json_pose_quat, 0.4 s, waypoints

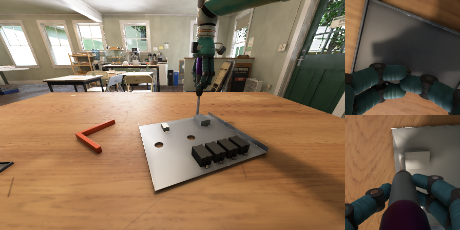R 665 -102 154, -2 4 -100, -94 -35 0, 20, tips 0 -19 145, 12 19 147, -12 17 146. L 396 457 22, -1 0 -100, -34 94 0, 0, tips 0 6 129, 12 -4 130, -12 -3 130. Base. Head 0 24. Camera 195 0 236, 91 0 -41, 0 -100 0
{"right": {"position": [0.665, -0.102, 0.154], "rotation": [0.012, -0.821, 0.570, 0.021], "gripper": 0.020, "thumb": [0.000, -0.019, 0.145], "index": [0.012, 0.019, 0.147], "middle": [-0.012, 0.017, 0.146]}, "left": {"position": [0.396, 0.457, 0.022], "rotation": [0.004, 0.170, -0.985, 0.001], "gripper": 0.000, "thumb": [0.000, 0.006, 0.129], "index": [0.012, -0.004, 0.130], "middle": [-0.012, -0.003, 0.130]}, "base": [0.000, 0.000, 0.000], "head": [0.000, 0.420]}

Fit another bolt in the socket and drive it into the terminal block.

{"right": {"position": [0.667, -0.102, 0.152], "gripper": 0.005, "thumb": [0.000, 0.012, 0.128], "index": [0.012, -0.008, 0.134], "middle": [-0.012, -0.008, 0.135]}, "left": {"position": [0.399, 0.445, 0.027], "rotation": [0.004, 0.042, -0.999, 0.001], "thumb": [0.000, 0.004, 0.128], "index": [0.012, -0.002, 0.129], "middle": [-0.012, -0.002, 0.129]}, "head": [0.000, 0.422]}
